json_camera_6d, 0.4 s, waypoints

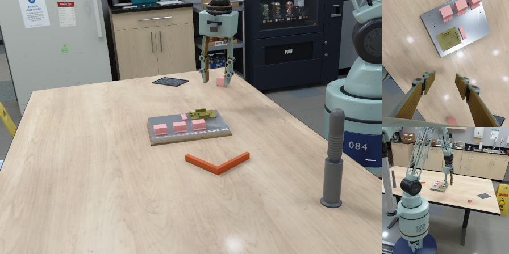R 94 -184 1548, -1 90 44, -92 -19 36, 69. Base. Camera 550, -6 -92 -38
{"arm": {"position": [0.094, -0.184, 1.548], "rotation": [-0.402, 0.403, -0.823, -0.916, -0.188, 0.355], "gripper": 0.069}, "base": [0.000, 0.000, 0.000]}

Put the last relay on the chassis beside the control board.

{"arm": {"position": [0.109, -0.219, 1.595], "rotation": [0.033, 0.456, -0.890, -0.997, -0.048, -0.062], "gripper": 0.066}, "base": [0.000, 0.000, 0.000]}
